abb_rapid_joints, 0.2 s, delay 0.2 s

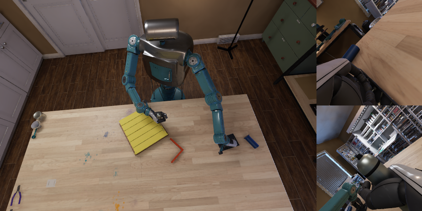R joints 60 -1 -60 66 120 -34 12, 487 223 203, -55 83 -1, 83 55 -2, 0, tips 35 63 103, 20 37 69, 6 36 68. L joints 50 49 -20 44 11 -89 96, 442 700 -2, -3 4 -100, 46 -89 -4, 0, tips 18 -40 106, 20 -54 107, 6 -45 63. Torso joints 235. Base. Camera 850 386 1157, -38 -25 -89, -44 90 -6
T_ROB_R: MoveAbsJ [60.2,-1.1,-59.8,66.2,120.3,-33.8,12.0], vmax, fine, tool0;
T_ROB_R: g_MoveTo 0.0;
T_ROB_R: Set_thumb [35.4,63.4,102.9];
T_ROB_R: Set_index [19.8,36.9,68.8];
T_ROB_R: Set_middle [5.6,36.1,68.0];
T_ROB_L: MoveAbsJ [50.2,49.3,-19.7,43.6,10.8,-88.8,96.1], vmax, fine, tool0;
T_ROB_L: g_MoveTo 0.0;
T_ROB_L: Set_thumb [17.8,-40.5,105.6];
T_ROB_L: Set_index [19.6,-53.6,107.2];
T_ROB_L: Set_middle [6.4,-44.8,62.9];
Set_torso [235.1];
Set_base [0.0,0.0,0.0];

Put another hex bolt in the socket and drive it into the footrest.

T_ROB_R: MoveAbsJ [61.3,-0.3,-60.5,67.9,119.6,-32.9,14.7], vmax, fine, tool0;
T_ROB_R: Set_thumb [34.7,64.7,102.0];
T_ROB_R: Set_index [20.9,45.0,57.0];
T_ROB_R: Set_middle [4.6,46.1,57.0];
T_ROB_L: MoveAbsJ [46.9,52.8,-16.8,53.4,13.8,-95.0,94.9], vmax, fine, tool0;
T_ROB_L: Set_thumb [18.6,-44.1,103.6];
T_ROB_L: Set_index [19.5,-49.4,105.4];
T_ROB_L: Set_middle [6.5,-44.0,63.5];
Set_base [0.0,0.1,0.0];
